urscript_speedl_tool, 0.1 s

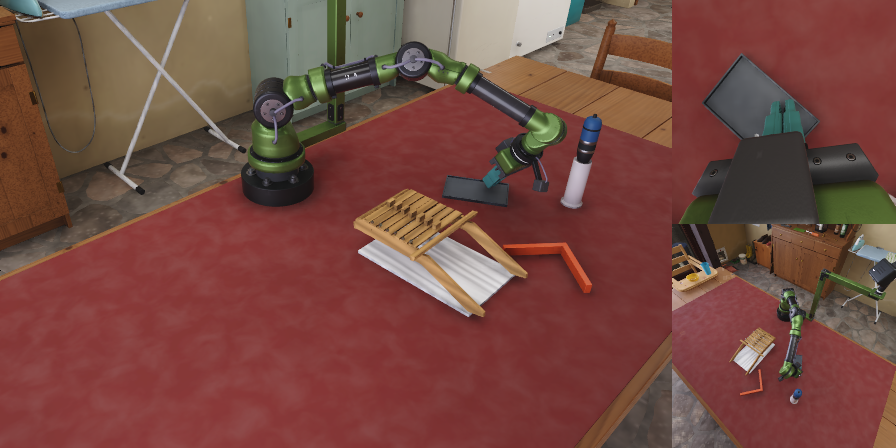R 372 747 1235, -32 83 45, 82 0 58, 6. Camera 771, 0 58 82, 100 -1 0

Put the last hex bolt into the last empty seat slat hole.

speedl(in_tool([-0.012, -0.066, -0.100, 0.16, -0.26, -0.27]), a=5)
rq_move(255)
